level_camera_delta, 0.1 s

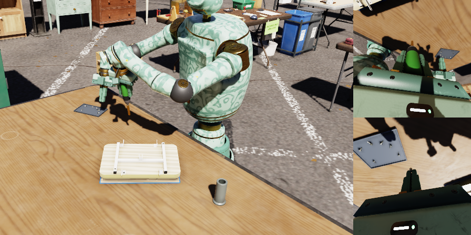R -330 752 1585, -10 95 -30, 95 0 -32, 2. L -184 615 1376, 7 95 31, -92 -5 38, 33. Base. Camera 849, 3 47 88, 100 -6 0

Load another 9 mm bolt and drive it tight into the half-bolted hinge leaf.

R516498495497451519498 L496499540505502500490 B500500500
